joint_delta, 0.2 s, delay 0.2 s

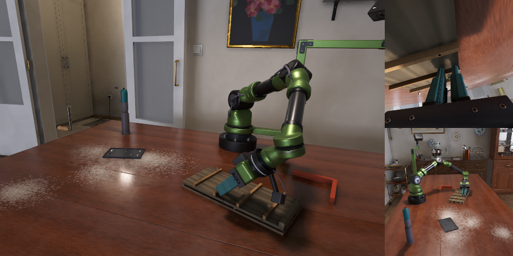R joints -44 63 -44 76 -24 86 102, 458 27 38, -17 -66 -73, 92 -37 12, 13. Camera 1030 119 371, -91 -30 -27, -32 95 3

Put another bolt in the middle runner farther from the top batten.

R500500500500500500500508
